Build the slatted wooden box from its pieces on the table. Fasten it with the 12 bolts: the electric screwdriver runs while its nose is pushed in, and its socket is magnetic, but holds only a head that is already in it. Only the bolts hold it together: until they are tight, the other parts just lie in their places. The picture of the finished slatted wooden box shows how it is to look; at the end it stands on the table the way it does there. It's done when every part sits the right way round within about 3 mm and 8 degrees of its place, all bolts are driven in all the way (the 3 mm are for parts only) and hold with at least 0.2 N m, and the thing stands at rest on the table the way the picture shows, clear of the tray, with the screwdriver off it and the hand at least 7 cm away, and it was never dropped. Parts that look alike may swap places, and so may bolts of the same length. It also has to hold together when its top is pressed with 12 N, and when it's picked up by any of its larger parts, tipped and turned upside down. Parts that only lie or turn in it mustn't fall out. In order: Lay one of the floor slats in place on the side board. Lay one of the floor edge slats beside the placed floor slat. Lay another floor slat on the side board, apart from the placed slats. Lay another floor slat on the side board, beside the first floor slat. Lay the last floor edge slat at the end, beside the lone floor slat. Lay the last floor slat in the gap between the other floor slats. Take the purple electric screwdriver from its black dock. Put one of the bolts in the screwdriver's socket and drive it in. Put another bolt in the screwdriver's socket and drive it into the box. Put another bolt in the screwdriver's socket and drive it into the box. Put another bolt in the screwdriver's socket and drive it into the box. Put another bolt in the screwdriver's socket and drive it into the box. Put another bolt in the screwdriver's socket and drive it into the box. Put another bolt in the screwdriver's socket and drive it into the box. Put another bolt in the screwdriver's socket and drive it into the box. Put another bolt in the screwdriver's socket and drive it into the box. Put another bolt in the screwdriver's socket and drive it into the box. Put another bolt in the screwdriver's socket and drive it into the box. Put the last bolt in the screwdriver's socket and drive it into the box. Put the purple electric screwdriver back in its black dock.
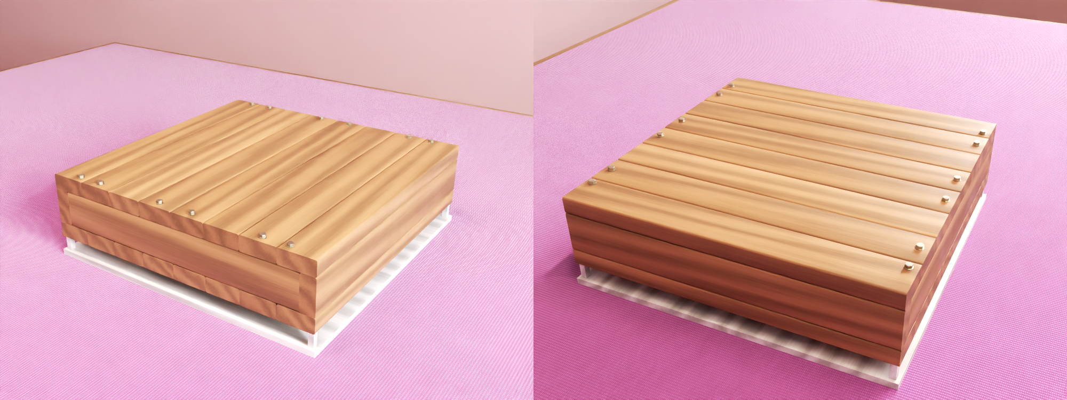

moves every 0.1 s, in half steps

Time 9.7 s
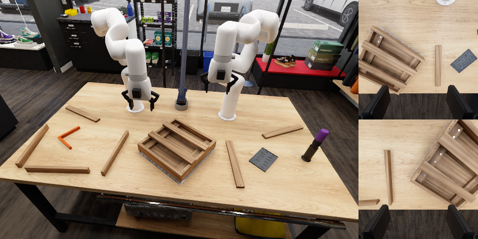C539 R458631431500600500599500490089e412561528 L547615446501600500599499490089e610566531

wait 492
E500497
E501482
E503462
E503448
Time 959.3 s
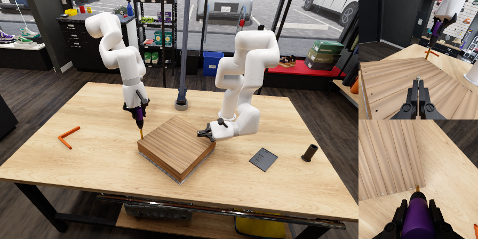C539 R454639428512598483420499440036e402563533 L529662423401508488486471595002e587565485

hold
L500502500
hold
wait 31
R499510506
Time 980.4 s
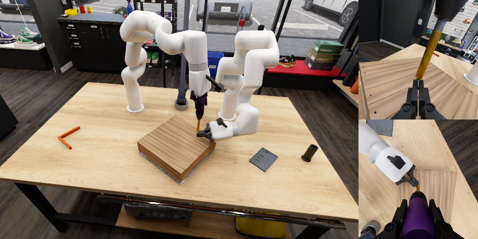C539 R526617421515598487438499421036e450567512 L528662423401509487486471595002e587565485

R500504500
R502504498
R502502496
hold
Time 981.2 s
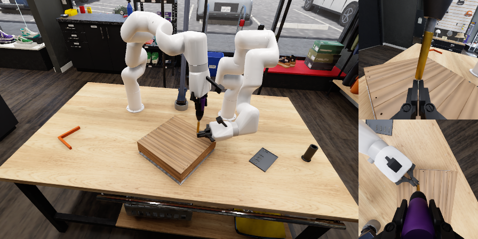C539 R526617421515598488438500421036e451568511 L529662422401510486485486598002e587565486

R498500498 L500498496461502494500
L500496498475500495500
hold
hold
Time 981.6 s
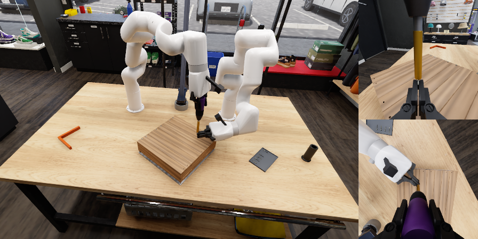C539 R526617421515598489438501421036e451568511 L529662421402511484484500599002e587564487

hold
L500498500
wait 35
R500500500
R500498500498504500500
R500498500498516500500
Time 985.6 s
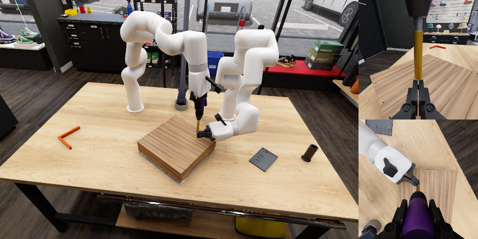C539 R526617421515598488437500423036e451567511 L528662421402511485485500599002e587564487

R502498498498530500500
R502498498498538500500
R500498498498542500500
R500496498498540500500
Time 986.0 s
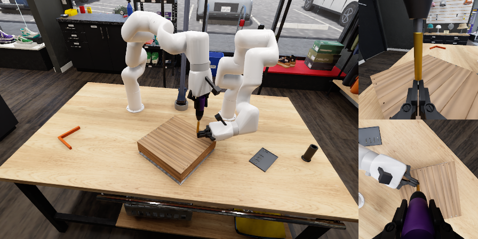C539 R526617421511598485418500443036e452568512 L529662421402511485485501599002e587564487

R500498498498536500500
R500498498498524500500
hold
hold
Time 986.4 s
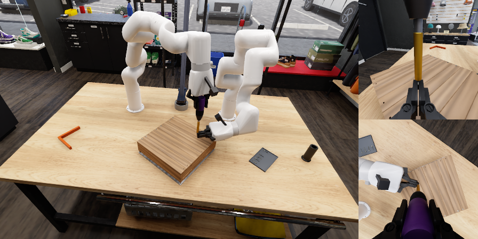C539 R526617420509598483411500455036e453568512 L529662421402511485485500599002e587564487

hold
hold
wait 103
L500500500500500500514
L500502500500500500510
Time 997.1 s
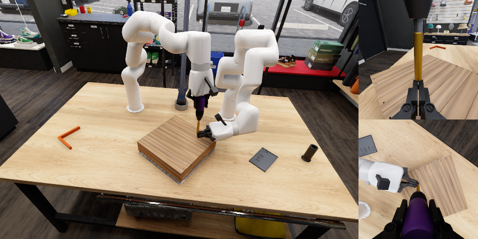C539 R526617420509598483411500455036e453568512 L529662421402511484484500599002e587564487

hold
hold
L502498500
L506498501
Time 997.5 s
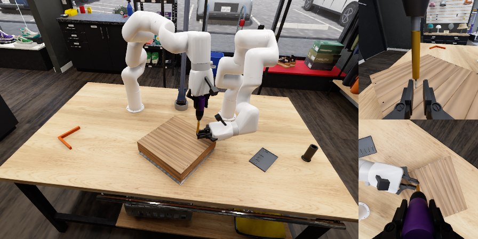C539 R526617420509598482411500455036e453568512 L529662422402511485485500599016e587565487

R500498502 L512498501498500500493
L524500501500502498500
L538502502501504494500
R495498492 L557508502502510484500
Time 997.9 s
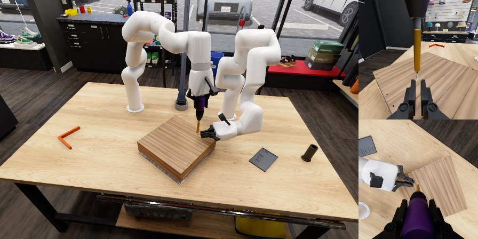C539 R526617420509598482411500455036e453568512 L535663422402514487487500599008e588564487

R490500481500498500500 L573516502503516472500
R482506460500494500500 L591522501502524458500
R478510442500492500500 L601530502500530446500
R466516423502490500500e526526461 L609534501498534438500
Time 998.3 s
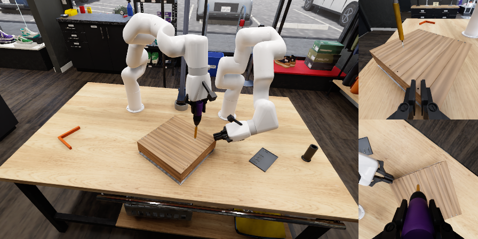C539 R522619411509598483413500451036e455570509 L554668423410544503504501600008e590563491

R458522410502488500500 L613538502495536434500
R454524404500488500500 L617538502491536433500
R456524404500488500500 L617538502487536433500
R465520415498488498500 L615538500483536435500
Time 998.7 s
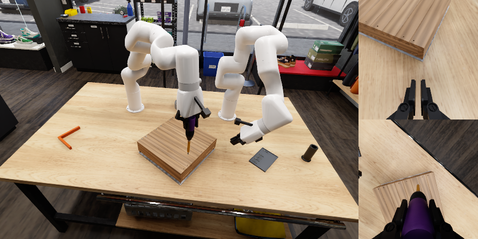C539 R514624394510598485417500444036e459578496 L575675423437576516526501597008e591562495

R468522427498490500500 L618536498479538436500
R480522448500492500500 L618532494475538438500
R491518469 L618530494471536439500
R497510486 L612528492468534443500
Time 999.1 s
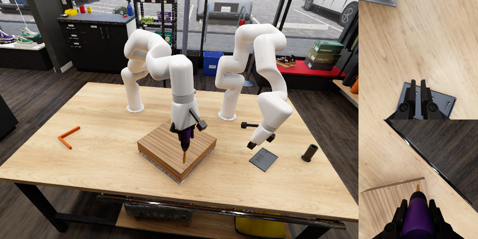C539 R509629382511598486421500439036e459585487 L602682422483598510553500585008e591561499

L604530493466534447500
R498498500 L582534495469528457500
L560536496474522466500
L538534496484514480500
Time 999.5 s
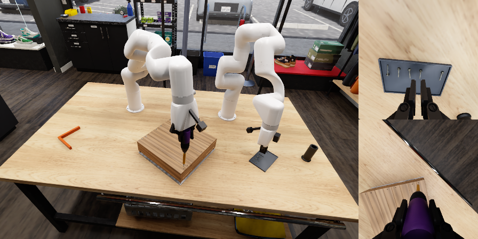C539 R509629382511598485420500439036e459585486 L618689421510599491567500574008e592561501

R500498500 L518530498491508491500
L508522499
L502512500498500498500
hold
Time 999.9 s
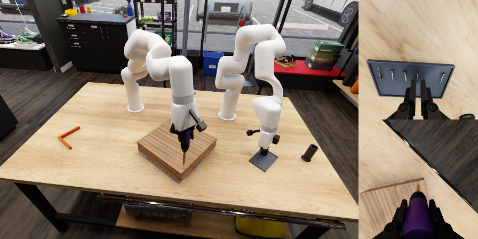C539 R509629381511598485420500440036e459585486 L620693421512599488569500573008e592562497

hold
hold
hold
hold
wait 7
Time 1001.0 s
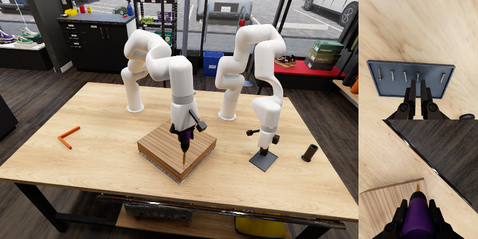C539 R509629381511598485420500440036e459585486 L620693421513599488569500573008e592562497

hold
hold
hold
hold
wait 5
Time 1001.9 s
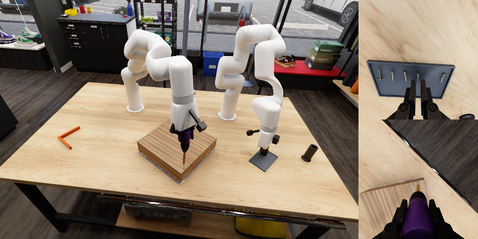C539 R509629381511598485420500440036e459585486 L620693421513599488569500573008e592562497

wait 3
R500500498
R500502498
R500506496
R502508498
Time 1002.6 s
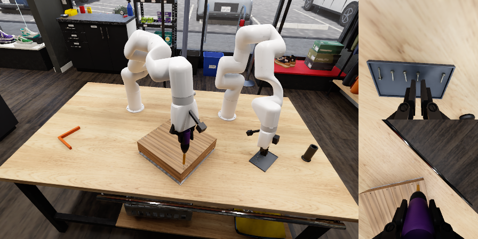C539 R509630381511598485420500440036e459585486 L620693421513599488569500573008e592562497

R502510498
R502510500
R500506500
R500504500
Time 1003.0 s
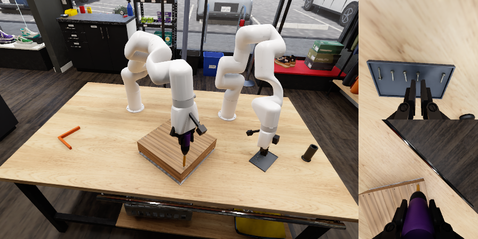C539 R509632381511598485420500439036e460586486 L620693421513599488569500573008e592562497

R500502500
R500504500
R500508500
R500508500
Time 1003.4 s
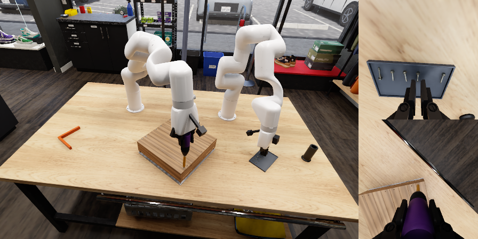C539 R509634381511598485420500440036e460585486 L620693421513599488569500573008e592562497

R500508500
R500502500
hold
hold
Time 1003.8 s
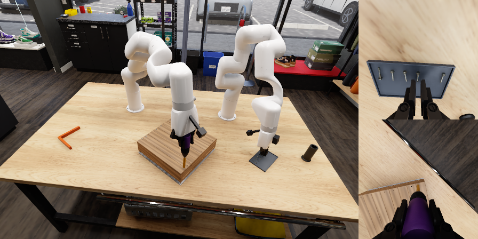C539 R509635381511598485420500440036e460585487 L620693421513599488569500573008e592562497

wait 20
L500502500
L500506500500502500500
L500510498500504500500
L500512498500506500500
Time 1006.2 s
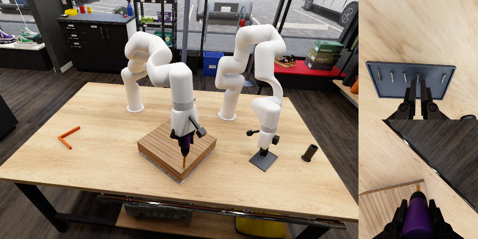C539 R509635381511598485420500440036e460585487 L620694421512599488569500572008e592562496

L500510498
L500508498500502500500
L500508498
L500508500
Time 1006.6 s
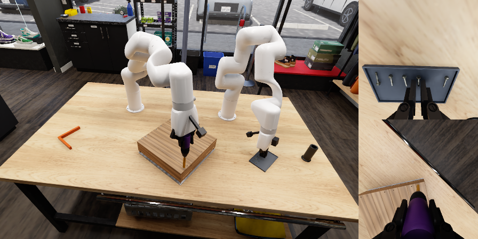C539 R509635381511598485420500440036e460585487 L620696420512599488571500570008e592562493

L500506500
L498504500
L500504500
L500500500
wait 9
R500500500 L500500500500500500495
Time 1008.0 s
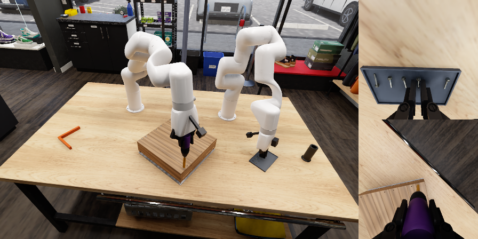C539 R509635381511598485420500440036e460585487 L620697420512599488571500570008e592563493

R500506500
R500512502
R500514502 L500500500500500498493
R498514504
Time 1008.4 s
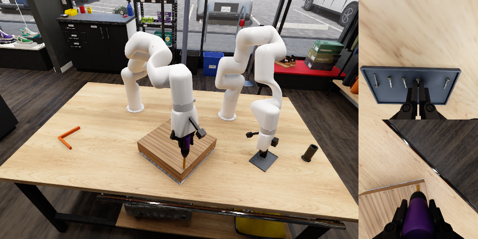C539 R509637381511598485420500440036e460585487 L620697420513598488571499570002e592563493

R498520504
R498520504
R500520502
hold
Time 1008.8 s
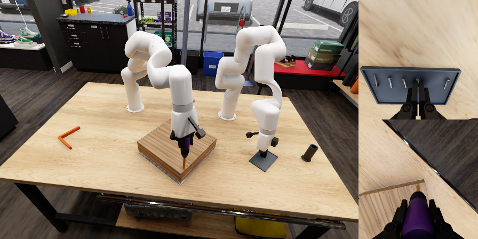C539 R509637381511598484420500440036e460584488 L620697420513598488571499570002e592563493

hold
hold
hold
hold
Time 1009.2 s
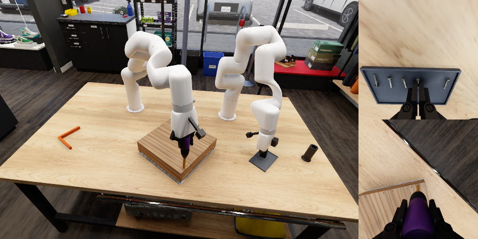C539 R509637381511598485420500440036e460584488 L620697420513598488571499570002e592563493

hold
hold
hold
hold
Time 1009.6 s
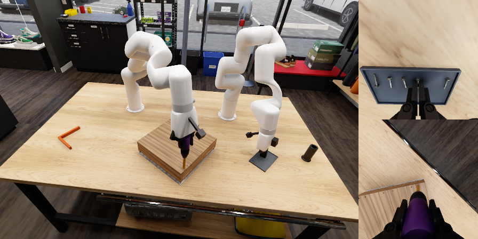C539 R509637381511598485420500440036e460584488 L620697420513598488571499570002e592563493

hold
hold
hold
hold
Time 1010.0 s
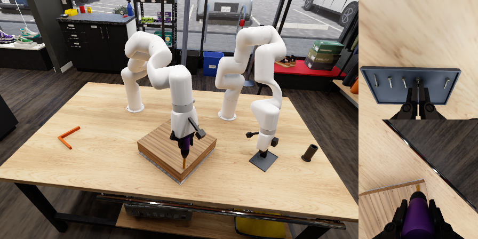C539 R509637381511598485420500440036e460584488 L620697420513598488571499570002e592563493

hold
hold
hold
hold
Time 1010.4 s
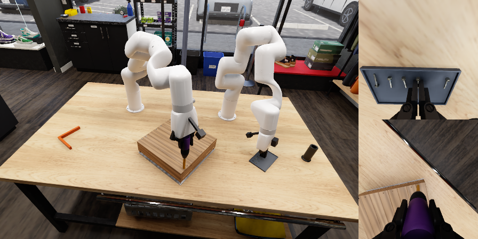C539 R509638381511598485420500440036e460584488 L620697420513598488571499570002e592563493

hold
L498500500500500502500
L496498502502500502500
L496498504504500504500
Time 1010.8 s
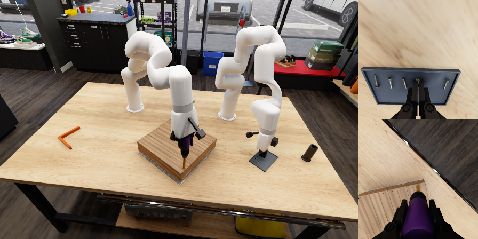C539 R509638381511598485420500440036e460584488 L619697421512599489571499570002e592563493

R498514500 L498502502509500509500
L500506502514500515500
L498508500516500516500
L498510500513500513500
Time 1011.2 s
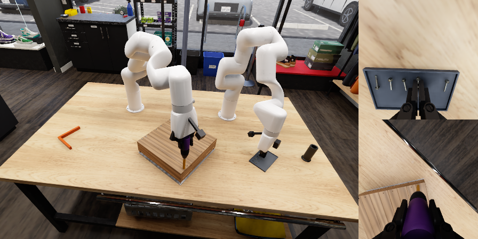C539 R509638381512598485420500440036e460584488 L619697421502600498571500570002e593563491

L498510500509500507500
R500514502 L498510500
L498510502
L498508502
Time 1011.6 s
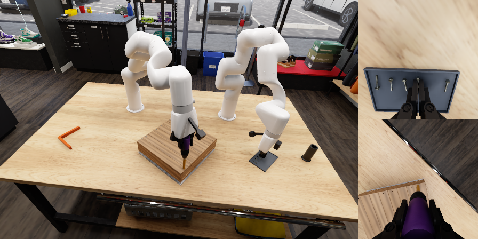C539 R509638381511598485420500440036e460584488 L619697421500600500571500570002e593564489

R498514502 L496502504
R498516502 L490492505504498502500
L474476505511490507500
L458458500517482512500
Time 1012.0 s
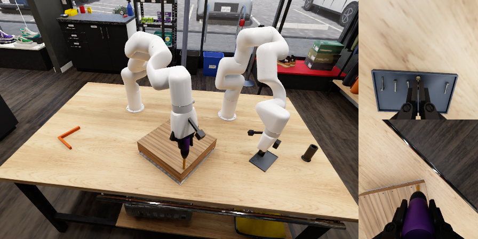C539 R509638381512598485420500440036e460584488 L616694421497600505568499574002e593563491

R500516500 L436452503528472519500
L416452505537464526500
R500516502 L400456506542458536500
R500516502 L390460509543456542500
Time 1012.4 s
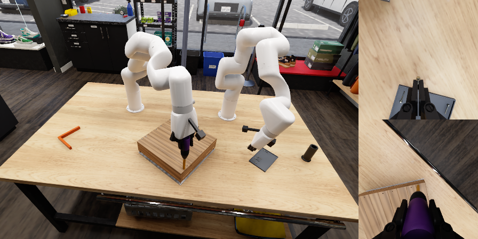C539 R509638381511598485420500440036e460584488 L598685423474593525547490588002e592563491

L384460510539454546500
L386458506535454549500
R498516502 L386458504532452553500
L386458502526452556500
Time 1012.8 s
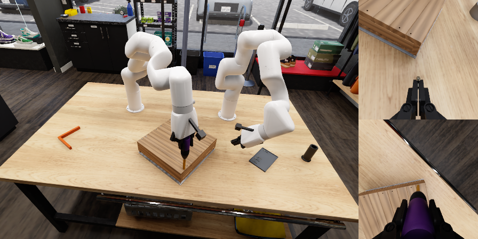C539 R509639381511598485421500439036e460584488 L577678424441574531525480595002e592565486

L387458500520452558500
L389458499516452559500
L390458501512452559500
L393458499506454558500
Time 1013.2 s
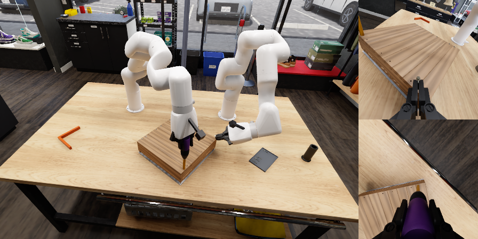C539 R509639381512598484420500439036e460584488 L551668424407536510500473596002e592565486

L401464498503458552500
L409472497500466540500
L421480498499476528500
L434488499500484518500
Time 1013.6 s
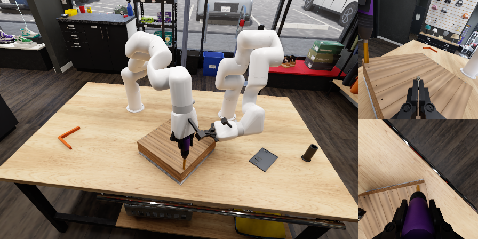C539 R509639381511598484420500439036e460584488 L533662423401511490487472595002e591565486

L455496497
L474500499500496502500
L490500499
L496500500
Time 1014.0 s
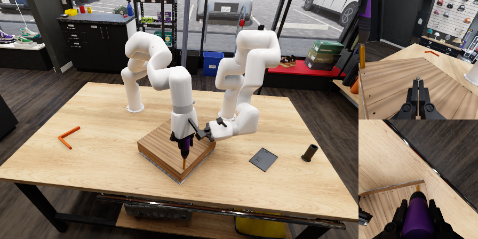C539 R509639381512598484420500439036e460584488 L528662423401509487485471595002e589565486

hold
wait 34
R498512502
R498504502
R498492504
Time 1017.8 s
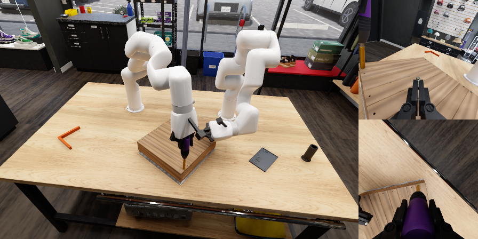C539 R509638381512598484420500440036e460584488 L528662423401509487485471595002e589565486

R501480506
R506462519502498502500
R512442535502496502500
R522436554500492500500
